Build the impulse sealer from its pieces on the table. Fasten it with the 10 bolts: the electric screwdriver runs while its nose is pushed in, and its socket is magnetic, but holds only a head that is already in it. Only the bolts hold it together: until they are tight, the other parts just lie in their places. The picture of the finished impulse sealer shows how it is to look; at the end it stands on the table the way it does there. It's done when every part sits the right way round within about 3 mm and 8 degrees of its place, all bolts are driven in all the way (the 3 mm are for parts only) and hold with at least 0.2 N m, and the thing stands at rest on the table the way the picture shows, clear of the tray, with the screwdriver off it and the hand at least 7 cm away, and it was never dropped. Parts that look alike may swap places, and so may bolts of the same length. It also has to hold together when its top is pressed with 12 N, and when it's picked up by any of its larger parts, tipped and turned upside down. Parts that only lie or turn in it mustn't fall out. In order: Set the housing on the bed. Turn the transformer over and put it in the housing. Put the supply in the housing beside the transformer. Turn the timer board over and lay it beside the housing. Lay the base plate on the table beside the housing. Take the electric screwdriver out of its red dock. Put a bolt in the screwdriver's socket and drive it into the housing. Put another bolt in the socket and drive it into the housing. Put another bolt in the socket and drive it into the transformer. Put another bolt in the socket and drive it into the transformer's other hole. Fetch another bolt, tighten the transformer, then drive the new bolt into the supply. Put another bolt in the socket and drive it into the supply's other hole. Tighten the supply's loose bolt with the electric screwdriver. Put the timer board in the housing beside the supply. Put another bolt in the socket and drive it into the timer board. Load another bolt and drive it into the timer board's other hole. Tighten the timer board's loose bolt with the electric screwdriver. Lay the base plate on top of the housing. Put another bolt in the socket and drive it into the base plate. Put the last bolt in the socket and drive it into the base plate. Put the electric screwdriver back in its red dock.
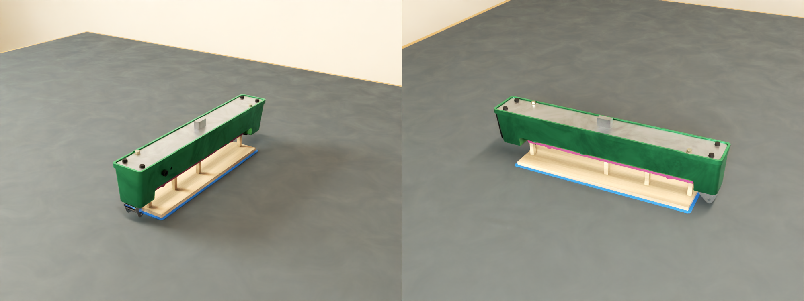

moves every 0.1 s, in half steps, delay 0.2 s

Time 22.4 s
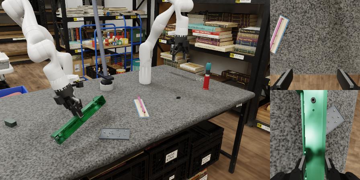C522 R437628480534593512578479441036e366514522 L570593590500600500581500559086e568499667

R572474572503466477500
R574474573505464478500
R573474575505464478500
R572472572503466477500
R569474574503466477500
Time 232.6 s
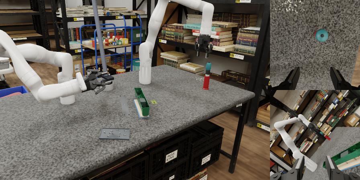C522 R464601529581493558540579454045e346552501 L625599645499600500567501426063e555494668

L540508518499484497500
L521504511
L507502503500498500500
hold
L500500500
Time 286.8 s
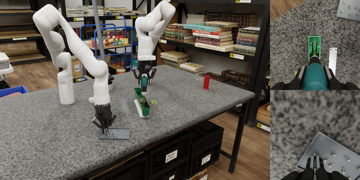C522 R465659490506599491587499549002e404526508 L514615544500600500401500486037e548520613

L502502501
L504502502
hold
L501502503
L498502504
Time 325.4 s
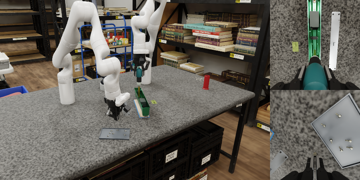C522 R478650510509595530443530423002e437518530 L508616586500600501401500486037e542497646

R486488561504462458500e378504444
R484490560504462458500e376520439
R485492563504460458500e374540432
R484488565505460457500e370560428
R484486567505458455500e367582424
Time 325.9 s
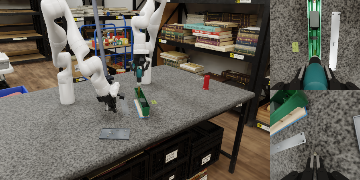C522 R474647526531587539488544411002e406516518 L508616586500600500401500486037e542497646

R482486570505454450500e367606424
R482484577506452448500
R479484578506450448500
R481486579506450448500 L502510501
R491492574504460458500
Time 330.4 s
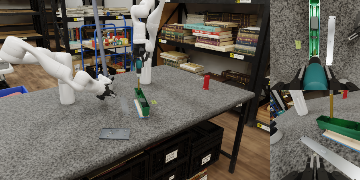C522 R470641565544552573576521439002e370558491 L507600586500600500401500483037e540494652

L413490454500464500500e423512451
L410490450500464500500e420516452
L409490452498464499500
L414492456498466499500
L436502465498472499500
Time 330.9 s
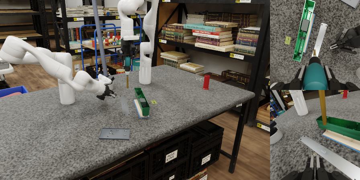C522 R470641565544552573576521439002e370558491 L487594575500600501410500456037e525497642

L462510478500482500500
L483508489
hold
hold
hold
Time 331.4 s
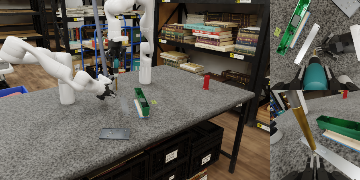C522 R470641565544552573576521439002e370558491 L473595567500600501421501438037e514502632

hold
hold
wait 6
L499502502
L497508501
L496512500
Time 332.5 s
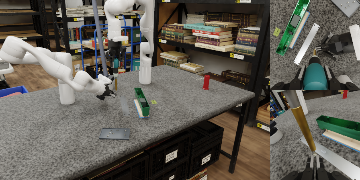C522 R470641565544552573576521439002e369558491 L473595567500600500421500438037e515502632

R500498500 L496514500
L497512501
L500508500
L500504500
hold
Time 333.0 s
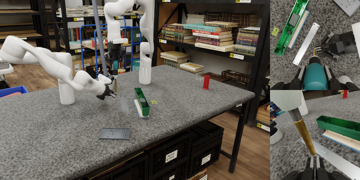C522 R470640565544552573576521439002e370558491 L472598567500600500421500438037e514503632

R500498500
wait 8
L503502499
hold
L505504498
L503502497
L503502497
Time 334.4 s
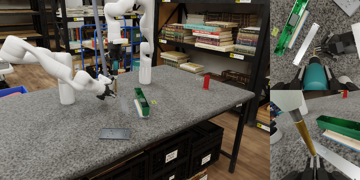C522 R470641565544553573576521439002e370558491 L472598567500600500421500438037e514503631

R500498500497500497500
R500498500492500488500
R500498500486500481500 L500500500
R500498500483500478500 L499500502
R501496498484500481500 L497500501498508499500
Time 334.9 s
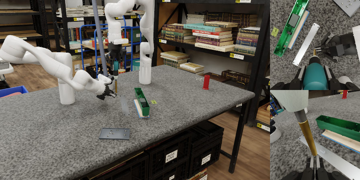C522 R470641565546553571577516438002e368558491 L473599567499600501421500438037e515503631

R499496497492500488500 L497500501498536499500e526508485
L496500500500562500500e548518466
L500502500500572500500e559526457
L502502501502574501500e562532454
L500502500502574501500e560540449
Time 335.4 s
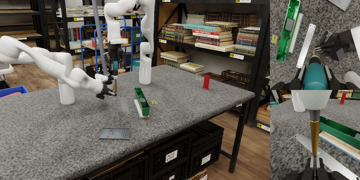C522 R470640564552554566578500437002e363558492 L472598567501600500409500459037e519504628

L500502500502576501500e559548444
L503502499502580501500e556556441
L503500499501556503500e541544458
R500500500 L503500497501494503500e502500501
L500498500500442500500e464458541
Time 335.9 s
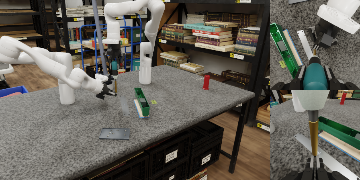C522 R470640564552554566578500438002e363558492 L472598568501600500404501528037e534515615

L500498500499422497500e445446555
L500498500498422499500e443452555
L502498501498442499500e458468539
L500498500498472499500
hold
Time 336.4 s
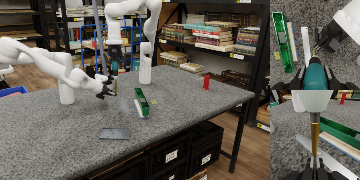C522 R470640565553554566578500437002e362559492 L472599567500600501401500487037e527508622

hold
hold
hold
hold
hold
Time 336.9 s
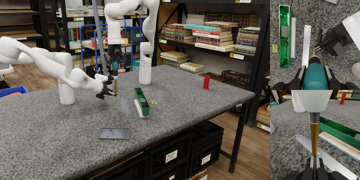C522 R470640564553554566578500437002e363559492 L472599567500600500403500475037e525507625

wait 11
R500500500500500500505
hold
hold
hold
R498498499500500500506
R494492493
R487486484500502500500 L500496500
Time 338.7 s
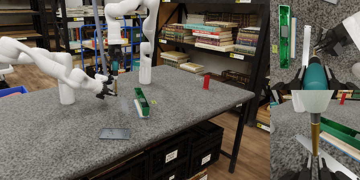C522 R470640565553554566578500437011e363559492 L472599567500600500403500475037e525507625

R482476469501506503500 L500492500
R481474458505516509500 L506488500
R491486449512534518500 L526486500500502500500
R503500445520550525503 L552490495500504500500
R508510443523560529500 L577496492502506501500
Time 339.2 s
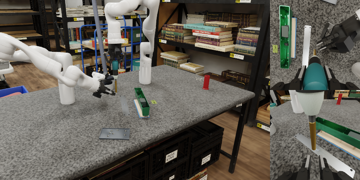C522 R467636559555555563574503433017e355554496 L472598567500600500403500475037e525506625

R510512439522564531500 L590500491502506501500
R509512441521564532495 L597500490500506500500
R510512439521564532500 L598502492500508500500
R509512441521564532500 L598502492500508500500
R510512439521564532500 L592504492501506498500
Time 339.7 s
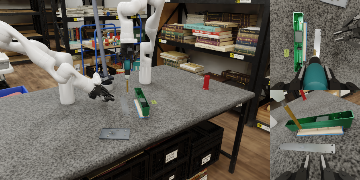C522 R469638543568561541526533409016e352542504 L492597565500600500402500480037e535504630

R509512441521562532500 L572508493501504498500
R509512441519562532500 L549518496
R508512443519560532500 L525532497
R507510447519558532497 L507538499
R505508450517552528500 L500532500
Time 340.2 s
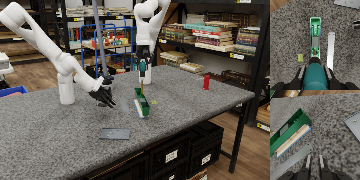C522 R471641527564575516462549422015e368522513 L513600564500600501401500485037e545504633

R506506459514546525500 L500520500
R505508461512542522500 L500514500
R505506465511538520500 L500508500
R504506469510534519500
R505504472510532519500
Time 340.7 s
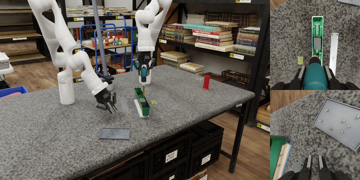C522 R473644515549587503421545458012e396507527 L514607563500600501401500485037e546505631

R503506471510532519503e593492548
R503508471511532520503e594500545
R505506472512532518497e595508543
R504506469511534520500
R502508468511534520495e594524534 L500498500497502501500
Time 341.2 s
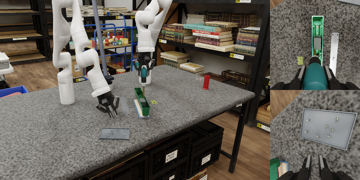C522 R474645507534594500407534490015e418504539 L514608563500600501401500485037e546505631

R503510467512538522500e599534532
R504510465512540522500e600546525 L500498500500500500500
R504512465514540523500e599558517
R502522462516542524500e602576503
R503532467515538521500e589582493
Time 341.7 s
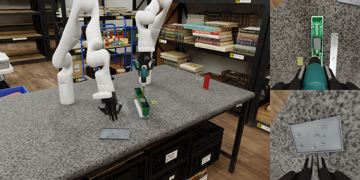C522 R475646498518598502405517526010e442511548 L514608563500600500401500486037e546505632

R501540481507522514500
R499538493
R498522499502500501500
hold
R498500499
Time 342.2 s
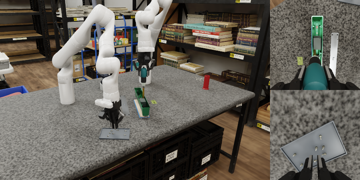C522 R476653492505600508413500550010e460526547 L514608563500600500401500486037e546505631

hold
hold
R500500500
hold
hold
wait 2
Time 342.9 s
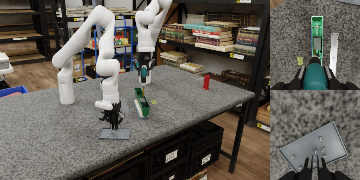C522 R476654492505599509413500550010e460527546 L514608563500600500401500486037e546505631

hold
hold
hold
hold
hold
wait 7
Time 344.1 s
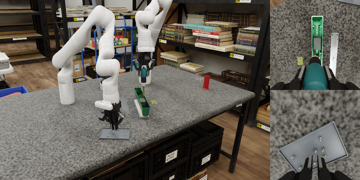C522 R476654492505599509413500550010e460527546 L514608563500600500401500486037e546505631

hold
hold
hold
hold
hold
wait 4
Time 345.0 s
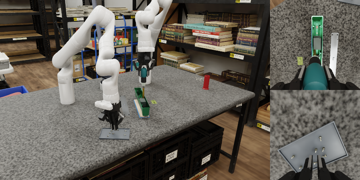C522 R476654492505599509413500550010e460527546 L514608563500600500401500486037e546505631

hold
hold
hold
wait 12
R500504500500504500500
R501508503500510500500 L501500498
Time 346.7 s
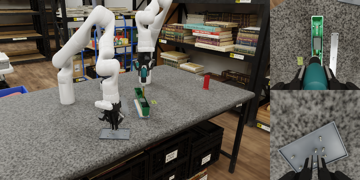C522 R476654492505599509413500550010e460527546 L514608563500600500401500486037e546505631

R500516504500514500500 L501504498
R501520503503514499500 L501508498
R500522500503510499500 L498508499
R498518499 L498508499
R500512500
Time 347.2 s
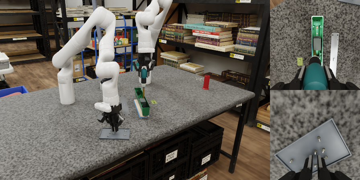C522 R476658492506599509418500558010e461528545 L514609563500600500401500486037e546505631

R498508499 L500502500
L500500500
hold
R500506500500500500495
R500506500500500500495
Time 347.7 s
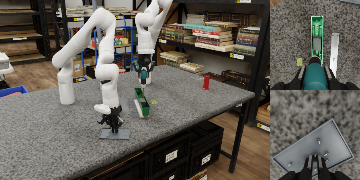C522 R476659492507599509419500559010e462529544 L514611563500600500401500486037e546506630

R500506500500500500495
hold
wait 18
L500502500
L500504500
L500504500
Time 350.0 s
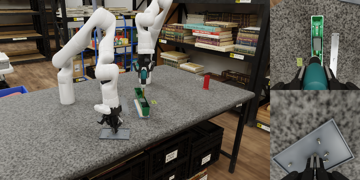C522 R476659492507599509419500559002e462529544 L514611563500600500401500486037e546506630

L497502501
L496500498
L499500497
L502500496
L504500500
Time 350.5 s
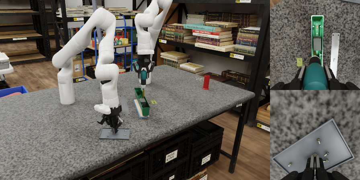C522 R476659492507599509419500559002e462529544 L514611563501600501401501486037e546506630

hold
L503500503e509500504
L501500503
L500500504
L499500502
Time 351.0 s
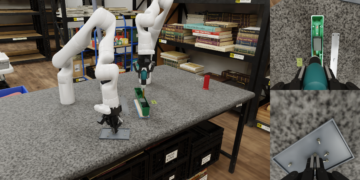C522 R476659492507599509419500559002e462529544 L514611563500600500401500486037e547506630

L497500501
hold
L498500499
L499500497
L501500498
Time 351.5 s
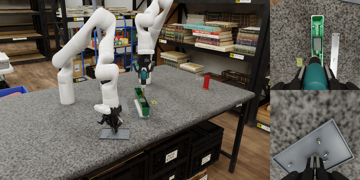C522 R476659492507599509419500559002e462529544 L514611563500600500401500486037e547506630

hold
hold
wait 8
R500500500 L500502500
R500488500 L500504500
R500470504499496497500 L502508501
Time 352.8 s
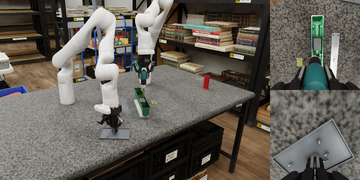C522 R476659492507599509419500559002e462529544 L514611563500600500401500486037e547506630

R501450509493486491500 L502510501
R499448519490476483500 L502512501
R497456524488468478500e422426511
R497464524486466475500e401428494
R498468527485464474500e394436485
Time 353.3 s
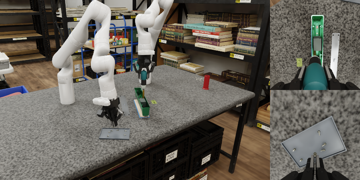C522 R476650495514599506413510548002e455520548 L514612563500600500401500486037e547507630

R498472525486468477500e399450483
R497474523487470479500e407462479
R497476523489472478500e408472476
R497478524489472478500e410480472
R497482524489472478500e411486468 L502508501
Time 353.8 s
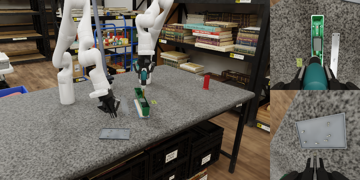C522 R475643502534594501407533517002e430505544 L514612563500600500401500486037e547507630

R497484523491474479500e412494466
R497486524490474481500e411500464
R497484524489474480500e408506460 L500508500
R498488527489472478500e402516454
R495490528491472479500e399528446
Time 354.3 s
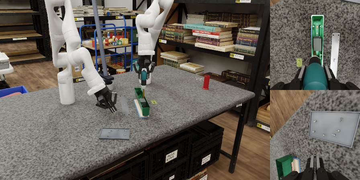C522 R474638508550587502414550489002e407502537 L514612563500600500401500486037e547507630

R496492531491470479500 L502508501
R496492531490470477500e389550440
R497494540487464473500e370574428
R495494543484460470500 L500508500
R495494550484456465500 L500506500
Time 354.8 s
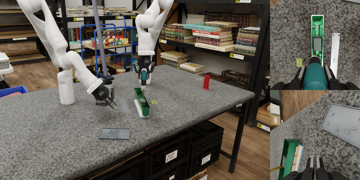C522 R473636516564576509431562462002e382509525 L514612563500600500401500486037e547507630

R493498555483454463500 L500500500
R490500561481450462500 L500498500
R491500565481446462500 L502498501
R490500567480442459500
R488504566480442459500 L500498500
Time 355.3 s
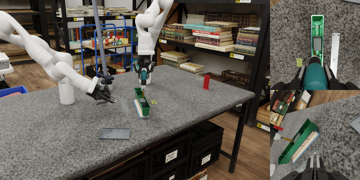C522 R471634531577557528476567429002e352534509 L514612563500600500401500486037e547507630

R489510565477442460500
R490516563477442460500
R490520563479442461500
R488524562479442461500
R490526561480446464500
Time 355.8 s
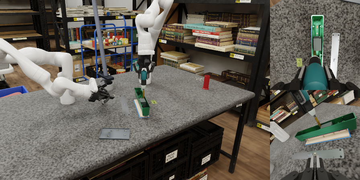C522 R468636547572538558539547421002e345560499 L514612563500600500401500486037e547506630

R502522559483456472500
R514514555490470483500
R521506545494484493500
R519502527
R510500513
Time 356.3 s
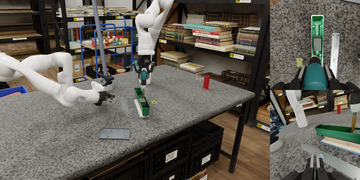C522 R468641562555531578576521438002e355578490 L514612563500600500401500486037e547506630

R503500503
R500500500
hold
hold
hold
